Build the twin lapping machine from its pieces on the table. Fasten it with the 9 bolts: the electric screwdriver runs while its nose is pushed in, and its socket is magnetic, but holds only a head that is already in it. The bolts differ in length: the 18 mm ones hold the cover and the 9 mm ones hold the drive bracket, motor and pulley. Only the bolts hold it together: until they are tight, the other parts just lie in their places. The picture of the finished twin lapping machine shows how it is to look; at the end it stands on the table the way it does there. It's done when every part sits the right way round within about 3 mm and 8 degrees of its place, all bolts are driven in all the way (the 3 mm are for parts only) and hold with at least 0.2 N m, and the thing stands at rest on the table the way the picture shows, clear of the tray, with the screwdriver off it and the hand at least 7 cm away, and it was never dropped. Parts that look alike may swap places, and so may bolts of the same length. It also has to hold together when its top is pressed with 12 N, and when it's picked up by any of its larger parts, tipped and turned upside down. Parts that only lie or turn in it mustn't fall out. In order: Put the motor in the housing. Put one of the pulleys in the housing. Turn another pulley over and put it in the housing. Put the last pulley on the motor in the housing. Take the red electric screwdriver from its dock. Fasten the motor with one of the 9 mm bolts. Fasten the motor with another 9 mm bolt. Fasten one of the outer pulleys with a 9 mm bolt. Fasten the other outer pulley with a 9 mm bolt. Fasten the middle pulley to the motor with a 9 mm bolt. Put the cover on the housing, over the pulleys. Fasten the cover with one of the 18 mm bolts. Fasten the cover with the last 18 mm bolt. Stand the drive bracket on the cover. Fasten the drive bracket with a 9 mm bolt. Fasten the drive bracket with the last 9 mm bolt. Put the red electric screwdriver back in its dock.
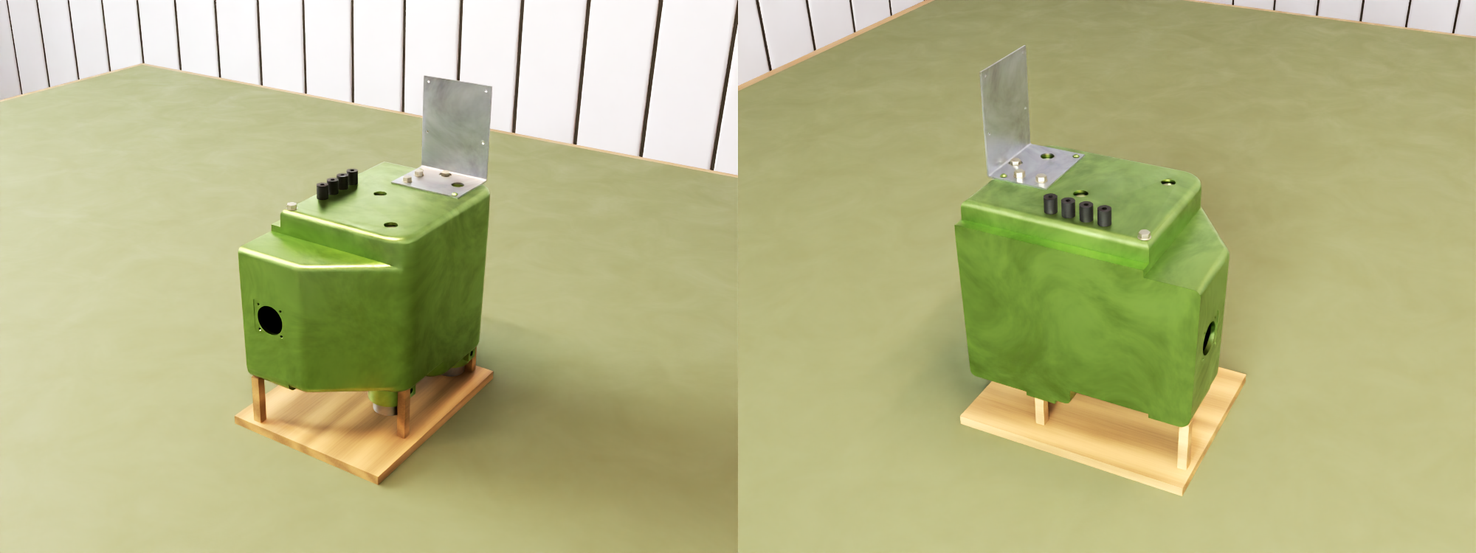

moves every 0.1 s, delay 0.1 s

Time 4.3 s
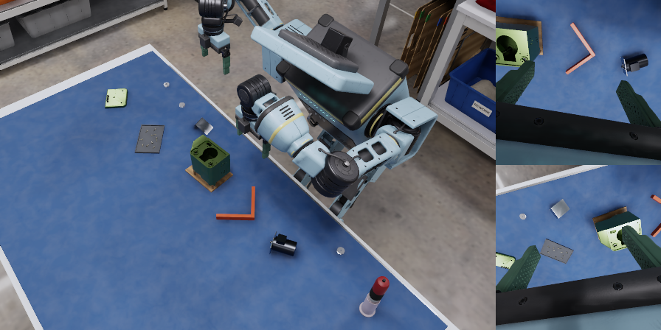C551 R475740552500600500563500422110e489703626 L506758477500600500563500422110e558729427

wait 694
R500499500 L500498500
R500493500 L500493500
R501485501e500487501 L500485501
R502477501499500501500e500478502 L501477501499500501500e499486503
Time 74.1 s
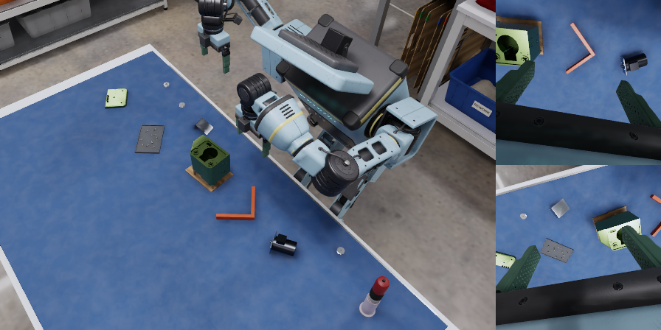C551 R475738552500600500563500422110e489702626 L506756477500600500563500422110e558728427

R501472500e501470503 L501471500e499481504
R500470500e501465502 L501470500e502476504
R500468500e502461502 L500468500e504470505
R501470501e501460503 L500470500e505470505
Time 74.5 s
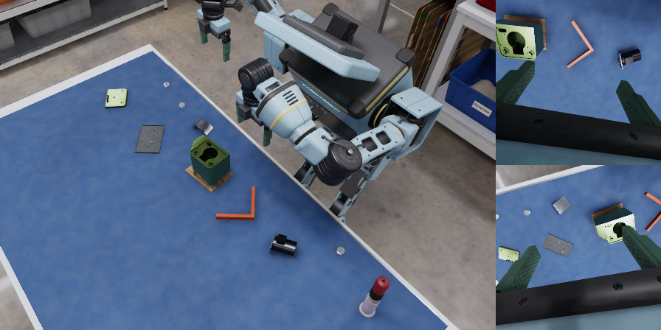C551 R475725552499600499563500422110e491692626 L506743478499600499563500422110e559719429

R500474500e499462504 L500474500e505473505
R499481500e496467503 L500481500
R498489499e494475503 L499491499
R498498499501500499500e493485502 L498499499501500499500e501501502
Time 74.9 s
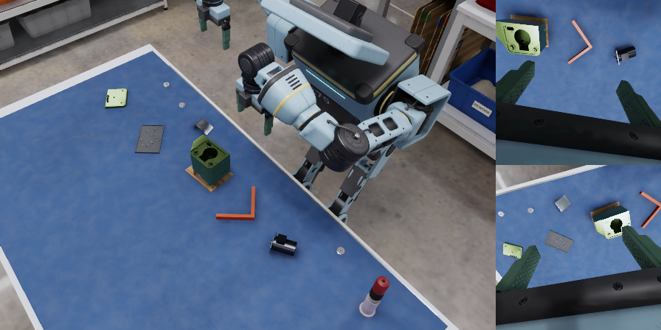C551 R475715552499600499563500422110e494679626 L506733478499600499563500422110e561708431

R499503499
L499503500
hold
hold
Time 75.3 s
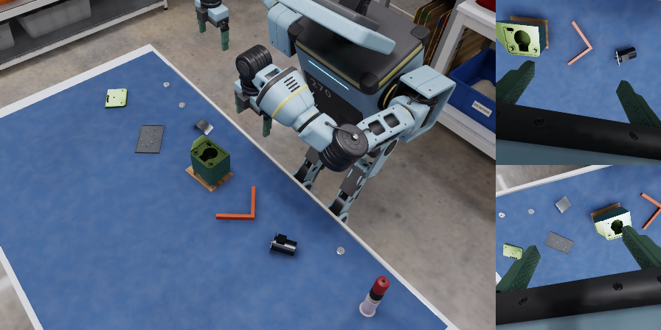C551 R474716552500600500563500422110e492675626 L506734477500600500563500422110e561708432

hold
hold
hold
R500499500
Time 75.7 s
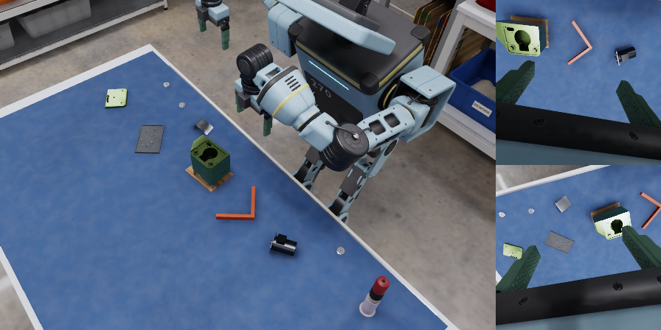C551 R475715552500600500563500422110e492675626 L506734477500600500563500422110e561708432

hold
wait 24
L500501499500499500500
L501504497499497500500e503498497
L502509495498494500496e506496495
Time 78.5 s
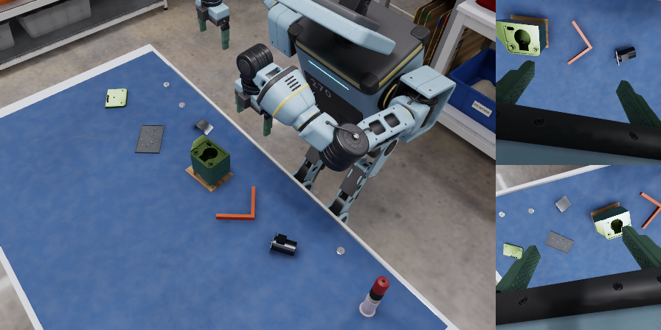C551 R475715552500600500563500422110e492675626 L506734477500600500563500423110e561708432

L503514491498489500500e509494492
L504519489497485500494e511491491
L506524486496483499500e512490490
L507524486496482499500e512489491
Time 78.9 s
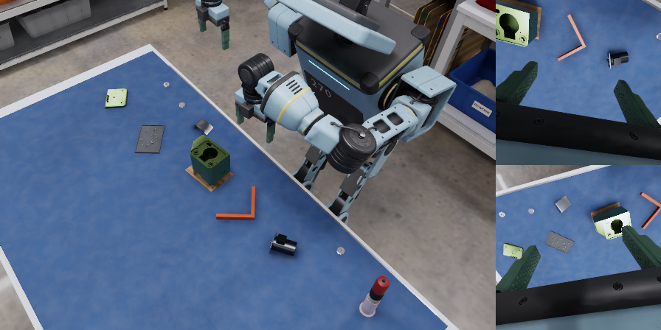C551 R475715552500600500563500422110e492675626 L508741473501600496576497435103e564706429

L507525485496482499500
L507523484496482500494
L506524484496482500500
L506525484496481499497
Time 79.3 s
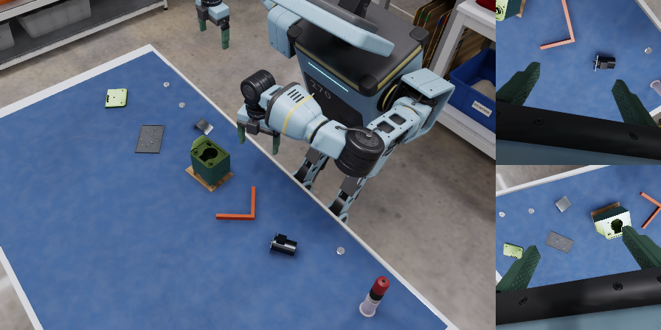C551 R475715552500600500563500422110e492676626 L511751467503599490591493459097e568704425

L506524484496481499500
L506524484496482499497
L506523484496482499500
L507523485496482500500
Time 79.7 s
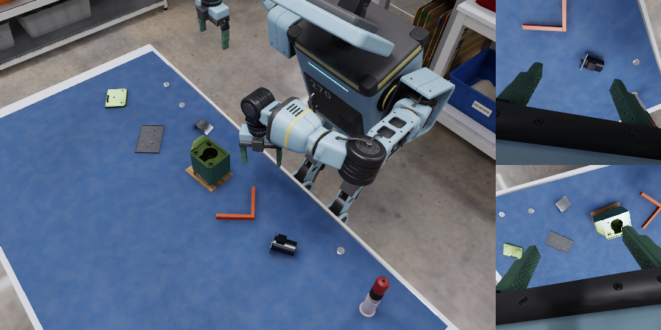C551 R475715552500600500563500422110e492676626 L513762460508599486598490485091e570708422

L507525486496482500500
L508526486496482499494e504508496
L507525486496482499500
L507524485496481500500
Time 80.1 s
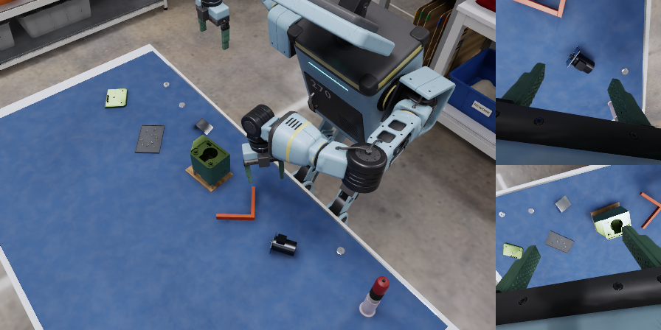C551 R475715552500600500563500422110e492676626 L516772453514598483598489513085e572713419

L507525485496481499500
L506523485496482499495
L507524486496482499500
L508525486496482500497
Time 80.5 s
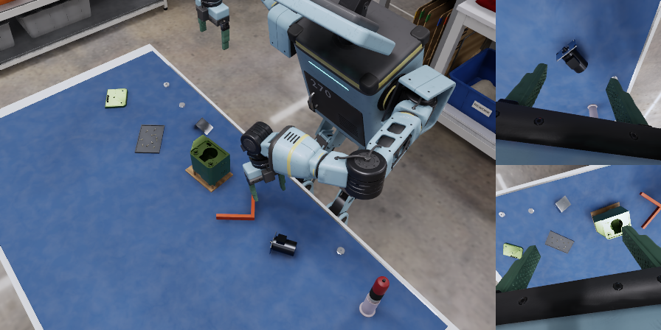C551 R475715552500600500563500422110e492675626 L519783447520596482591489541080e574717418

L508526485496482500500
L508526486496482499500
L507525487495482499500
L507524487495482500500
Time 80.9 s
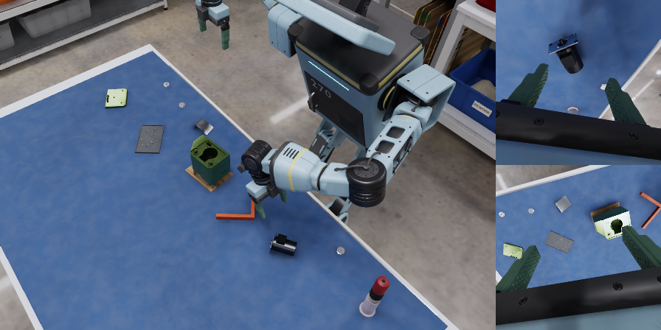C551 R475715552500600500563500422110e492675626 L523794441526595482576491564077e575723416

L507524486496482500500
L507524486496481499503
L507524486496481499500
L507523486496482500494
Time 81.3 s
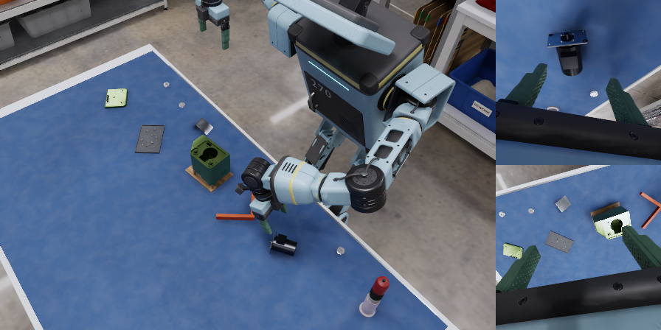C551 R475715552500600500563500422110e492675626 L526805435532594484555495583080e577729416

L506521486496484500500
L505518489497486500500
L504513493498490500500
L503508496499495500500
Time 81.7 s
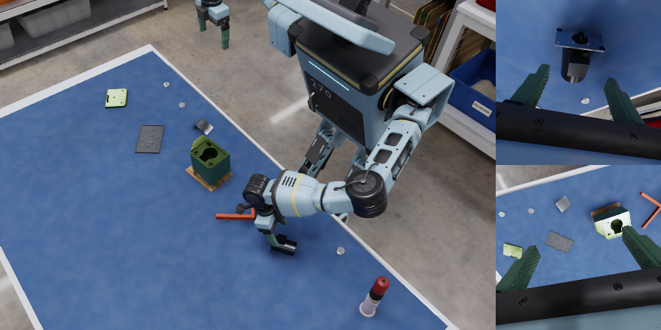C551 R475715552500600500563500422110e492675626 L529813430535593488534500594074e578734415

L501503498499498500500
hold
hold
hold
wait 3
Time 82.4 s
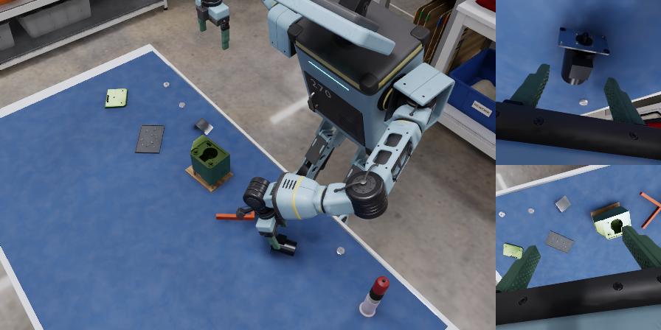C551 R475715552500600500563500422110e492675626 L529814429536593487532501595074e578735415

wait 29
L500503500
L500508499501500500500
L501515499
L503520498501501500500
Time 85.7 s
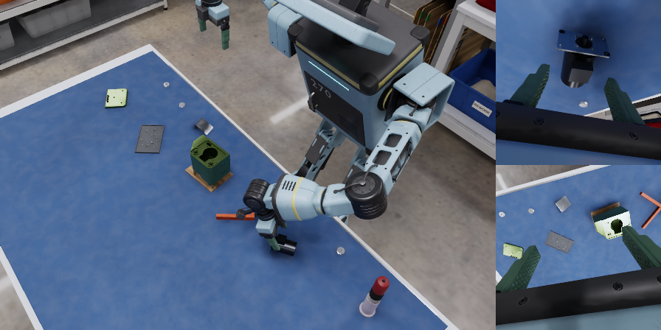C551 R475715552500600500563500422110e492675626 L529817429536593488531500595074e578736415

L505523497501501500503e501509502
L507523497
L506518498500500500491
L506513498
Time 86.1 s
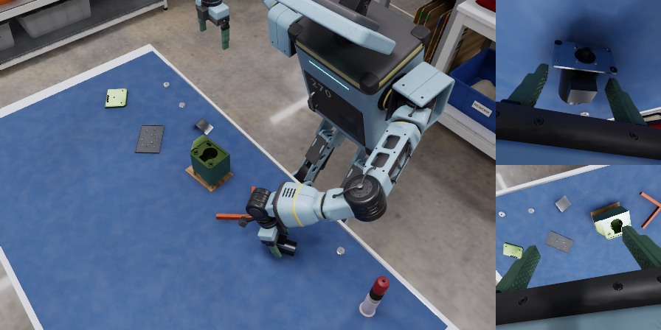C551 R475715552500600500563500422110e492675626 L531826428536593489532499595077e579740416

L503507498
L502505499
hold
L500502501
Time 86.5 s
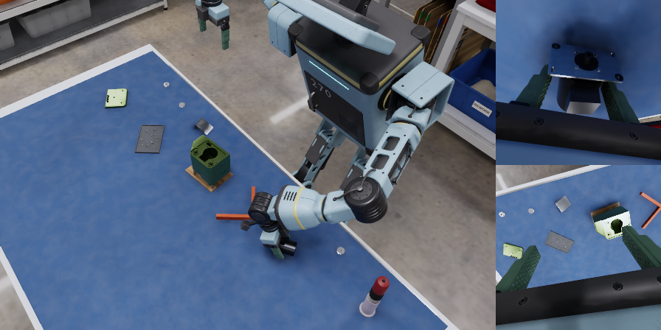C551 R475715552500600500563500422110e492675626 L533829427536593489532499595066e579743416

hold
hold
hold
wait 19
L500500500500500500460
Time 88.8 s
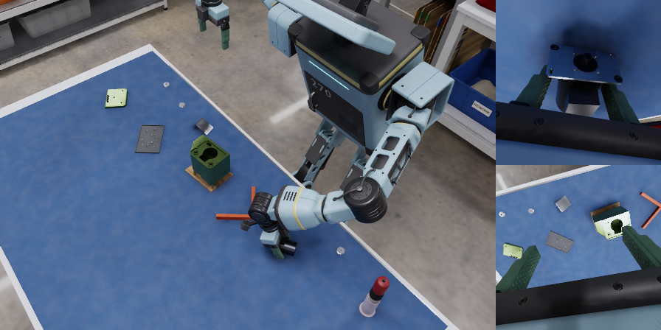C551 R475715552500600500563500422110e492675626 L533830428536593489532499595066e579743416

L500500500500500500460
L500500500500500500460
L500500500500500500490
L500500500500500500490
L500500500500500500490
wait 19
L501498500
L501494500
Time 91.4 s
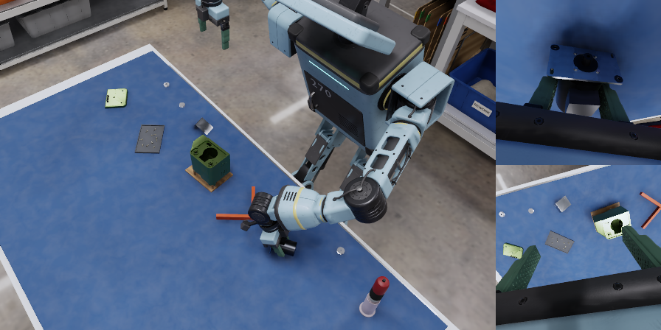C551 R475715552500600500563500422110e492675626 L533830427536593489532499595048e579743416

L500489499501500501500
L499484499503502503500
L498481500506504505500
L498482502509506508500
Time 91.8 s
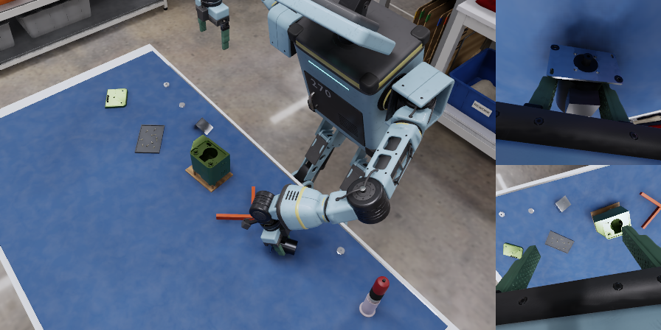C551 R475715552500600500563500422110e492675626 L533826427534594490533498594048e581741414

L498486502511507509500
L498488502512507510500
L498488502512508511500
L499489502512508511500
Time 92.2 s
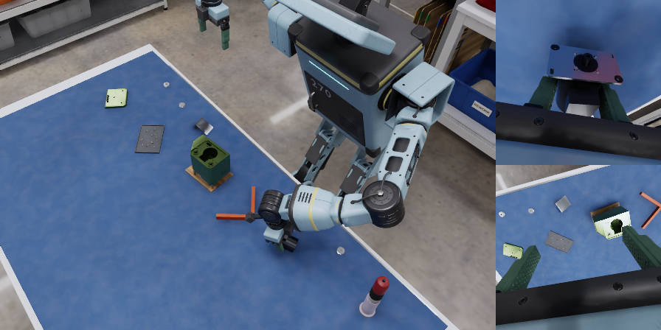C551 R475715552500600500563500422110e492675626 L532820428521598502543489589048e590738409

L499490502512508510500
L498491502512508510500
L498493503512508510500
L499495502512508510500
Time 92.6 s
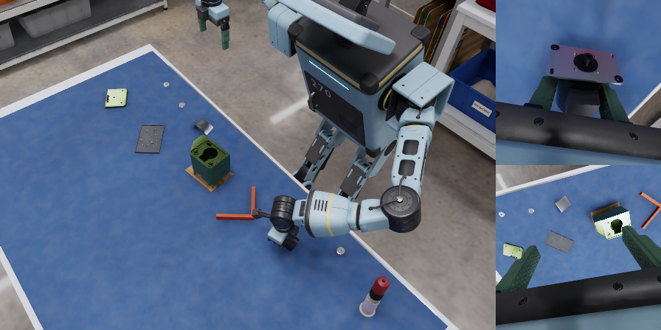C551 R475715552500600500563500422110e492675626 L531816429506598518556482581048e600738406

L499496502512507510500
L499497502512507511500
L499497503512508511500
L499497502512508510500
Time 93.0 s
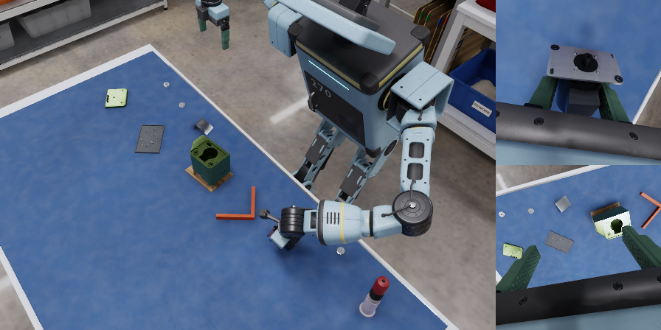C551 R475715552500600500563500422110e492675626 L530815430494593535568478570048e608742405

L499497502512508510500
L499497502512508511500e508508501
L499498502512508511500
L500498502512507510500
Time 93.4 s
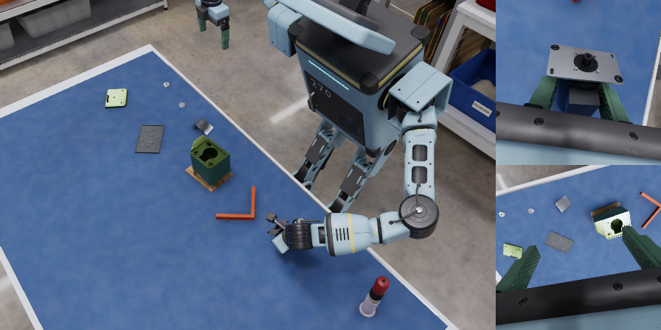C551 R475715552500600500563500422110e492675626 L530815431485584552579479557048e612746405

L501500503512508510500
L500501502512508511500
L500503502512508511500
L500505502512508510500
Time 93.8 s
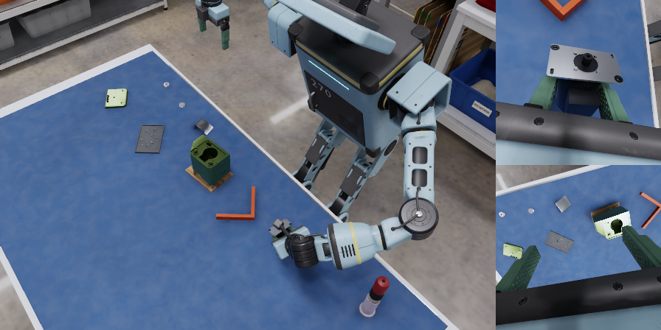C551 R475715552500600500563500422110e492675626 L530815432480570568588483544048e613752407

L500506501512508510500
L501507501512508510500
L502506501512508510500
L501505502511507510500
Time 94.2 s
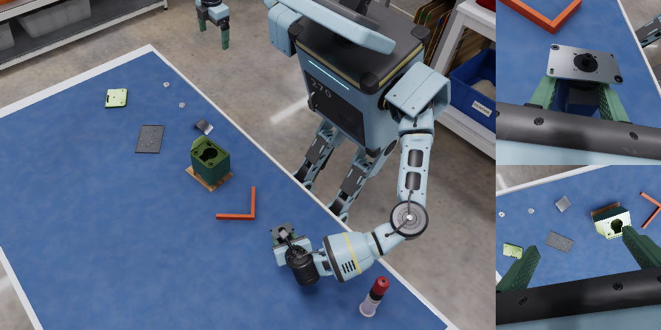C551 R475715552500600500563500422110e492675626 L530818433479553582595491530048e610759411

L501504502509506508500
L501502501506504506500
L500500501504502503500
L500499500
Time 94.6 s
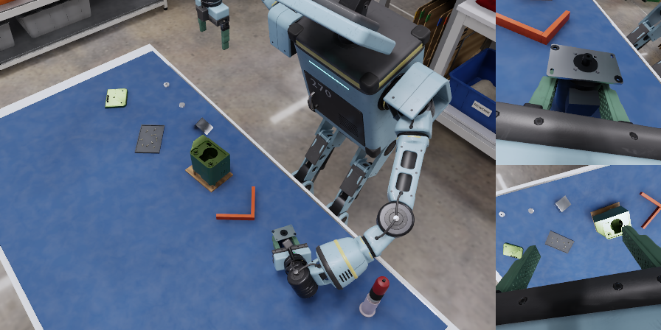C551 R475715552500600500563500422110e492675626 L531820433481539590598499521048e604765415

hold
hold
hold
hold
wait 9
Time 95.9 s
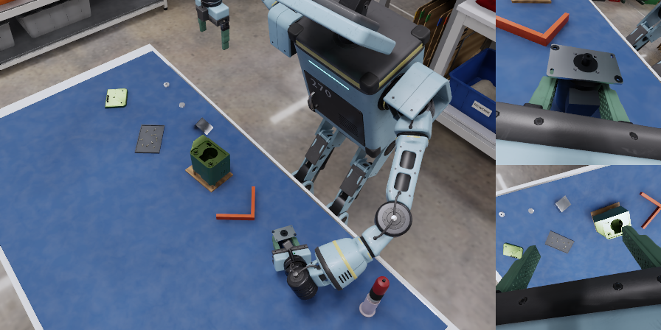C551 R475715552500600500563500422110e492675626 L530820433481538591598500521048e603765415

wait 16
L500500500
L500502500
L501503500500501501500
L501503500
L500504501
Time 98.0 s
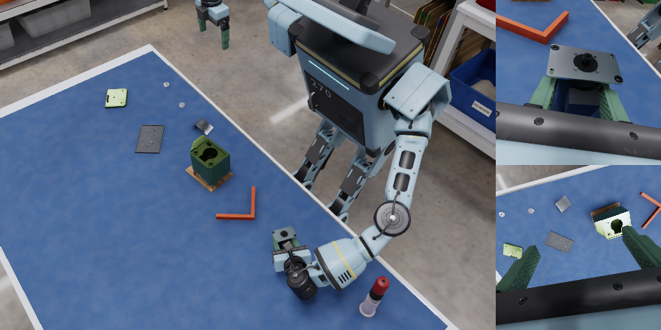C551 R475715552500600500563500422110e492675626 L531821433481538591598500520048e602766416

L500505501
L500504501
L501504500
L501504500
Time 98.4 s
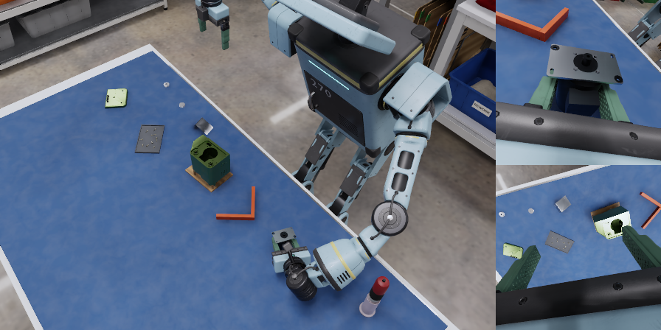C551 R475715552500600500563500422110e492675626 L531823433482538591598501520048e601767417

L501504500
L500499500500500500500
hold
hold
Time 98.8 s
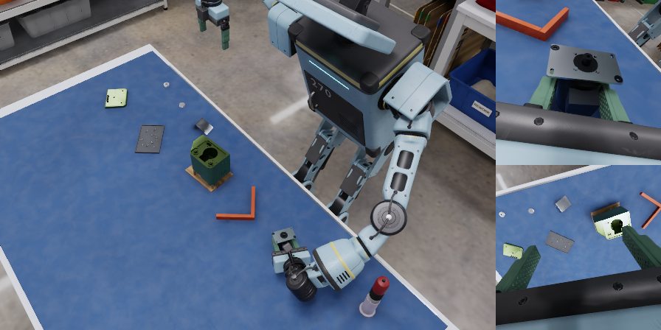C551 R475715552500600500563500422110e492675626 L531823433482537591598500520048e600767417

hold
hold
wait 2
L501500500500500500526
hold
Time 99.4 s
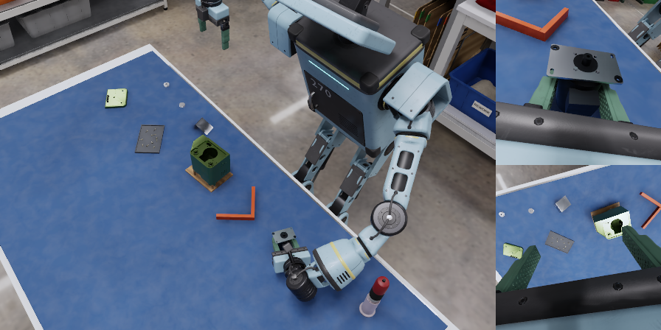C551 R475715552500600500563500422110e492675626 L531823433482537591598500520048e601767417

hold
hold
hold
hold
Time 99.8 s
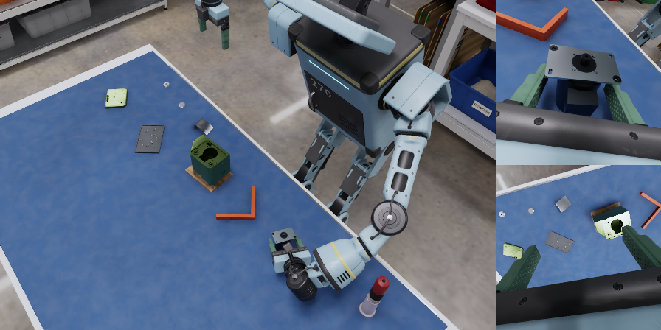C551 R475715552500600500563500422110e492675626 L531823433482537591598500520074e601767417

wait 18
L500500499
L500498496
L501496491
L502494485
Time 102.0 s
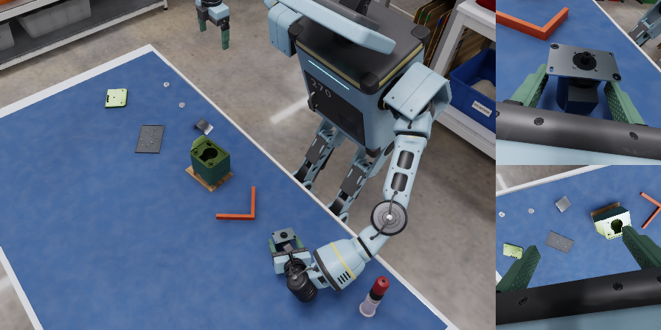C551 R475715552500600500563500422110e492675626 L531823432481538591598500520074e601767417

L503491480
L504487476
L504483476
L504477483
